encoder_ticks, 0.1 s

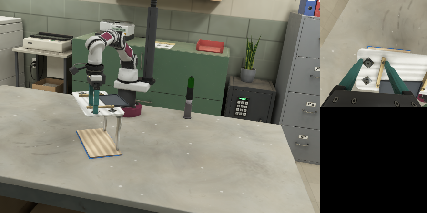R joints -1 55 39 -33 104 -157, 543 12 204, -1 -1 -100, -82 -58 1, 65. Camera 1778 473 669, -94 -15 -32, -19 98 9
2033,2675,2492,1676,3234,264,65

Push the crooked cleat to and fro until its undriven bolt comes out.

2031,2683,2475,1670,3246,255,79
